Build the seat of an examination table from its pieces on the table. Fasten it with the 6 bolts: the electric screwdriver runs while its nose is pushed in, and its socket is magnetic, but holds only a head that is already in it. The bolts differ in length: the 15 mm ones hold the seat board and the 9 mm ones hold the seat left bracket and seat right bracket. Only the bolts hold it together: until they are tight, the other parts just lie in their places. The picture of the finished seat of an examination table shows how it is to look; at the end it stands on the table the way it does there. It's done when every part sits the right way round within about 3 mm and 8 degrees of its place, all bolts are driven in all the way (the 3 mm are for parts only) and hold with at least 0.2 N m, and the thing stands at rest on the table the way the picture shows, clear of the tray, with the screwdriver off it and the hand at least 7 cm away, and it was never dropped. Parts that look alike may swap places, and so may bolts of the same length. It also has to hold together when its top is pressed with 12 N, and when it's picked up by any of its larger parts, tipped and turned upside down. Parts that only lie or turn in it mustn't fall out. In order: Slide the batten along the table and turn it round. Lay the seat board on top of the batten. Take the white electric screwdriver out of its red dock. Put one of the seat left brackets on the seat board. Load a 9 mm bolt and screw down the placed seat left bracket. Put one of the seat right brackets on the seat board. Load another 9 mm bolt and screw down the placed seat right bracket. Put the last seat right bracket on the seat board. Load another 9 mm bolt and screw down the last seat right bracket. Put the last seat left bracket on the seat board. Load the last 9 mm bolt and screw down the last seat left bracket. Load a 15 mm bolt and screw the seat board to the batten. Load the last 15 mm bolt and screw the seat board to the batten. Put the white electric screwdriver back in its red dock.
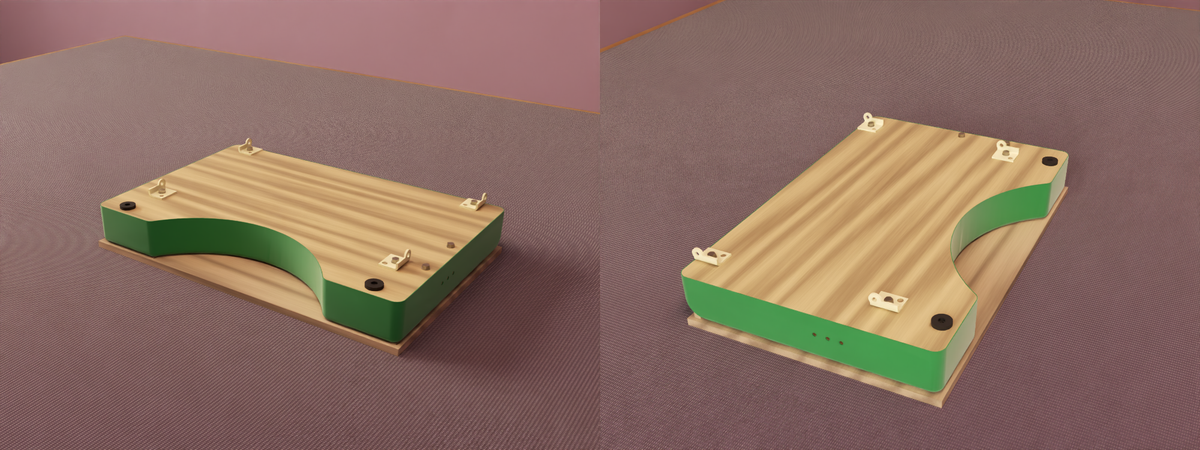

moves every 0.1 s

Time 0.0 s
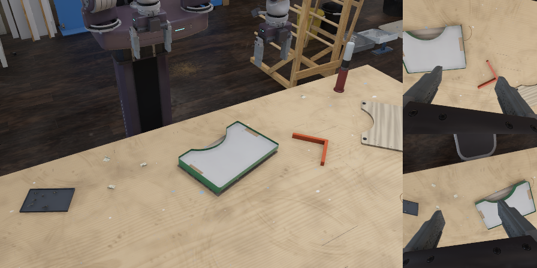C538 R461632522500600500589500546094e426526557 L557644529500600500589500546094e526542573

R499499501 L499499501
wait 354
R499498500 L498498500500501500460
R498494498 L496493499500503500460
R495494494 L491492497500506500460
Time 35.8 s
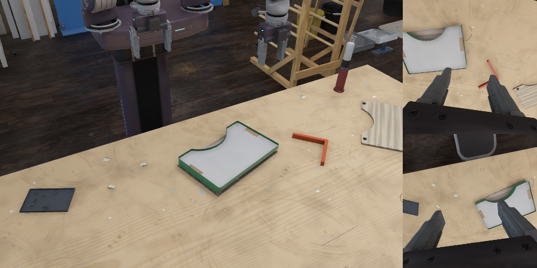C538 R461631521500600500589500546094e426526558 L557643529500600500590500544054e525541573

R491511484 L482508492500514500472
R487530475 L475527488500521500500
R486539473 L473536485500523500500
R487539474 L473537484499523500500
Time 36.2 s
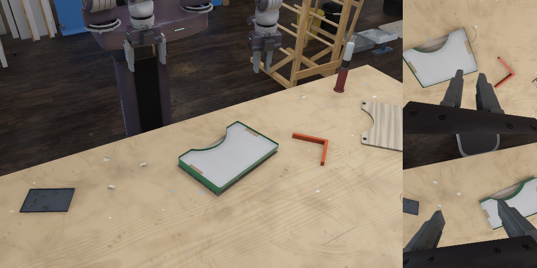C538 R456641512500600501589500546094e430530548 L547652524500600501598500519026e523545567

R487540476 L473539486499524500500
R488540476 L473539487499524500500
R487540474 L473537487499524500500
R487540472 L474535487499524500500
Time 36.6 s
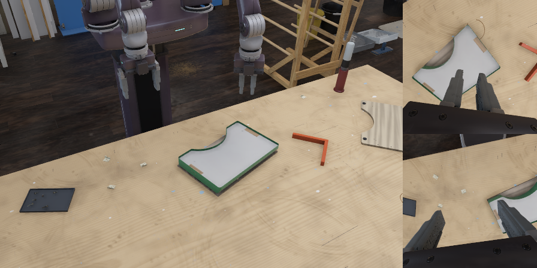C538 R451658501500600501589500546094e434541531 L536668518500600500599500483026e520556557

R488540472 L474537486500524500500
R489540473 L473540485499524500500
R489539474 L472540485499524500500
R488538476 L471538487499524500500
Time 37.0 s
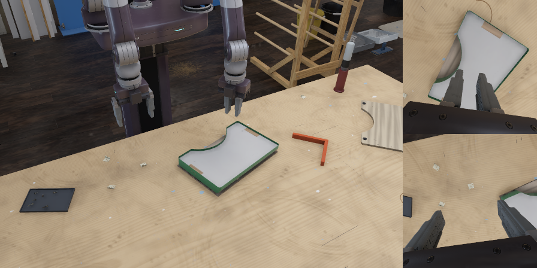C538 R446676489500600501589500546094e434555516 L524686511500600501586500449026e514569547

R488538476 L474535489499522501500
R489537476 L479531491499518501500
R490535477 L487524494499511500500
R491530480 L494516498499505500500
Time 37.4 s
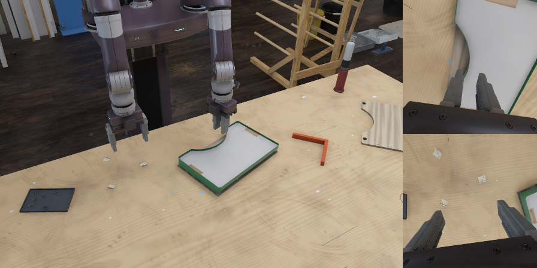C538 R441692478500600501589500546094e432571506 L515699507500600501570501429026e509581541

R495523488 L498509500
R498518496 L499505501
R500511500
R501506500 L500500502
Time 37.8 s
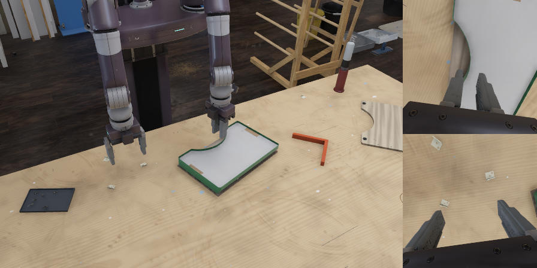C538 R439701475500600500589500546094e431580502 L515702507500600500569500428026e509584541

hold
hold
R500499502
hold
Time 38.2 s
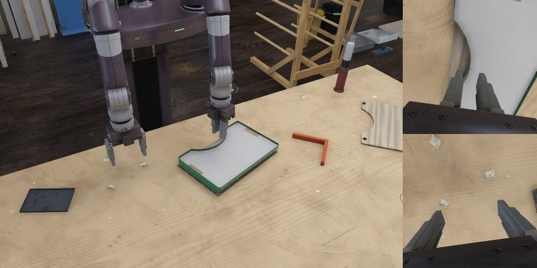C538 R440701474500600500589500546094e432580502 L515702507500600500569500428026e509584541

hold
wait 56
L500500501
L500509500
L499520500
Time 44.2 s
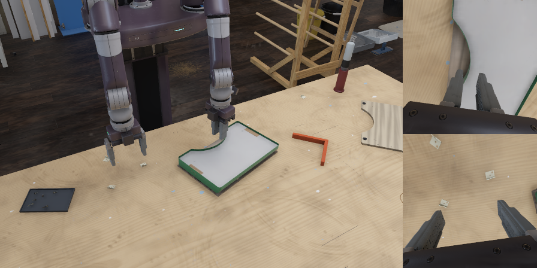C538 R440701475500600500589500546094e432580502 L515705507500600500569500428026e509586541

L499525501
L500523501
L500517502
L500510502
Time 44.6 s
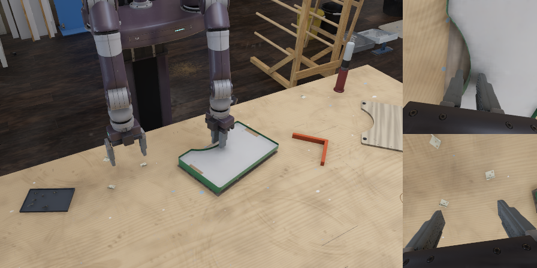C538 R440701474500600500589500546094e432580502 L514714507500600500569501428026e509595539

L499504502
hold
L500499501
hold
L500499501500500500474
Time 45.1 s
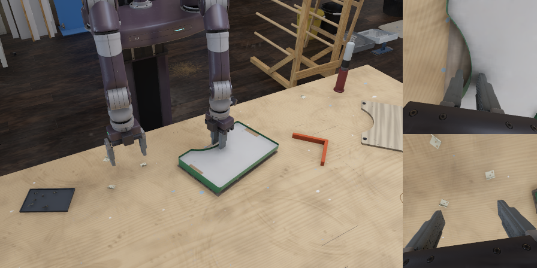C538 R440701475500600500589500546094e432580502 L514715507500600500569500428026e509596539

L500499501
hold
hold
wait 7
L499499501500498500500
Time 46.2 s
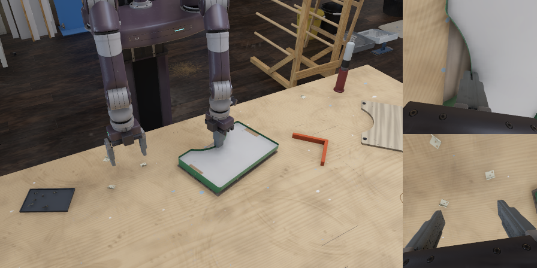C538 R440701475500600500589500546094e432580502 L514715507500600500569501428001e509596539

L498498500500495500500
L495498498499490500500
L492497496499485500500
L491497496500482500500
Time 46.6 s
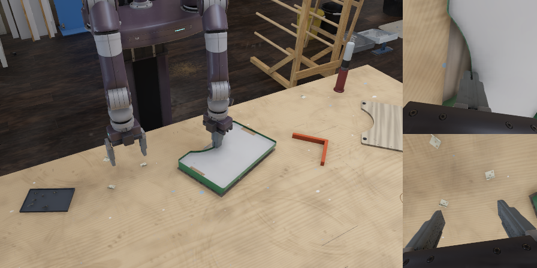C538 R440701474500600500589500546094e432580502 L512715506500600500578500437002e507596539

L492498496500481500500
L493498496500481500500
L493498496499480500500
L493498496499480500500
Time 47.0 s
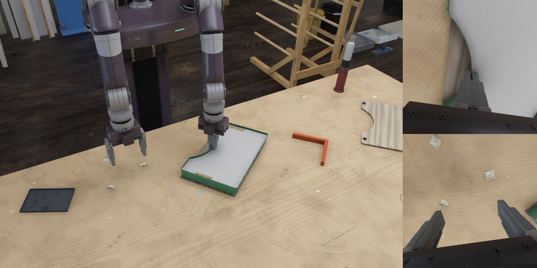C538 R440701474500600500589500546094e432580502 L509715504500600500592500460002e504597538

L494498495500480500500
L495498494500480500500
L496497495499480500500
L497497495499480500500
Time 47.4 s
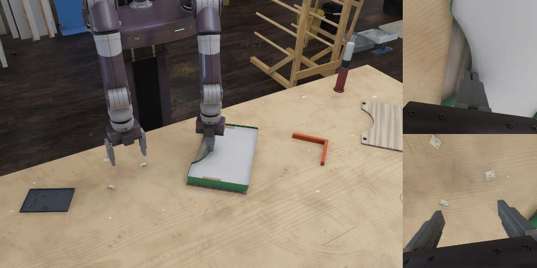C538 R440701474500600500589500546094e432580502 L506715501500600500599500486002e503598538

L497498495500480500500
L497497496500481500500
L497497496500481499500
L498497496500480499500
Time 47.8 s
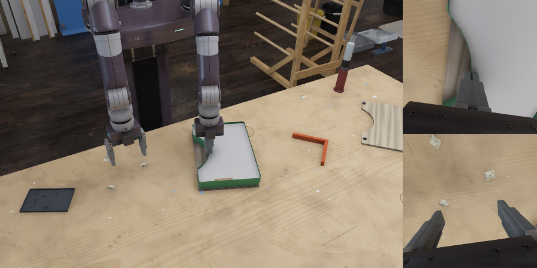C538 R440701474500600500589500546094e432580502 L505715498500600500599500514002e502600538

L498498496500480500500
L499498495500481500500
L500498496500481500500
L501497496500481499500
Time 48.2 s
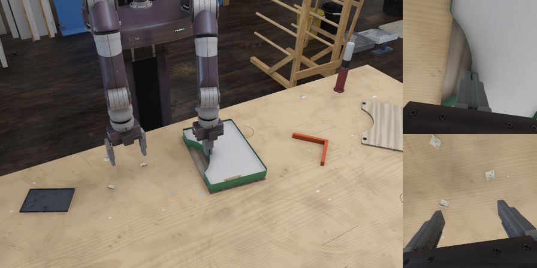C538 R440701475500600500589500546094e432580502 L504715496499600501591500540002e501602537

L501497496500480499500
L501497497499480500500
L502497497499480500500
L503497498500480500500
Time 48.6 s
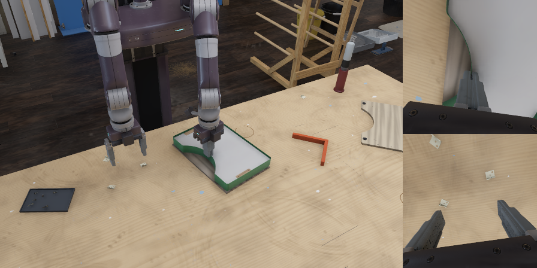C538 R440701474500600500589500546094e432580502 L505715494500600500576500564002e501603537

L503497498500481499500
L503498498500481499500
L502497498500481500500
L503497499500481500500
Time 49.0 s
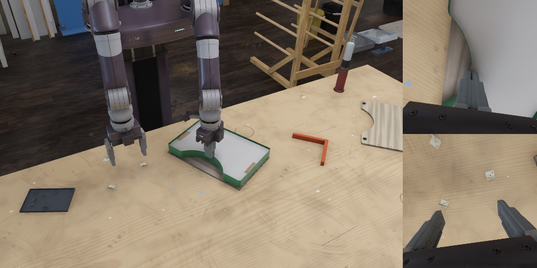C538 R440701474500600500589500546094e432580502 L506715492500600501556500583002e502604537

L504498500500480500500
L504498500500480500500
L504498501500481499500
L504498502500482499500
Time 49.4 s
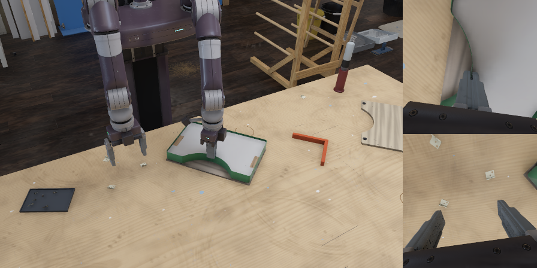C538 R440701474500600500589500546094e432580502 L508715492499600500533500595003e503605537

L504498501500483499500
L503498501500487500500
L502499501500491500500
hold
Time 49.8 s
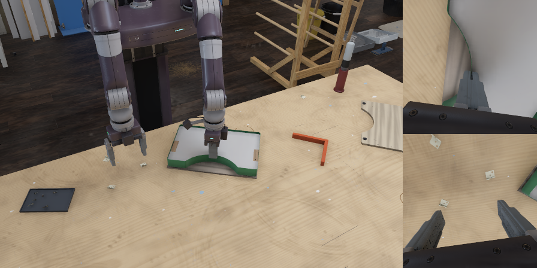C538 R440701474500600500589500546094e432580502 L509715492500600500515500599002e504605538

hold
L500499502500498500520
hold
hold
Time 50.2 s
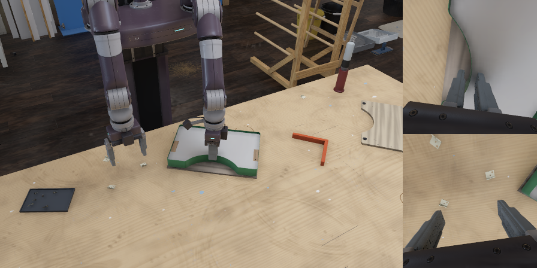C538 R440701475500600500589500546094e432580502 L509715492500600500514500599022e504605538

hold
hold
hold
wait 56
L500497502
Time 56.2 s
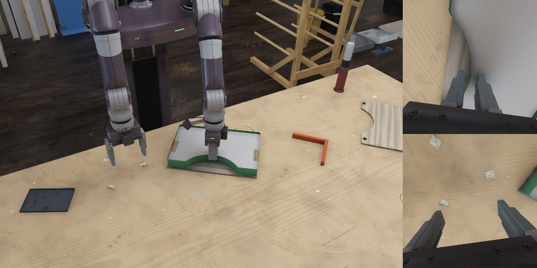C538 R440701475500600500589500546094e432580502 L509715492500600500513500599022e504605538

L501487502500502500500
L502478501499507500478
L503478498496521501500
L505483496494534501500
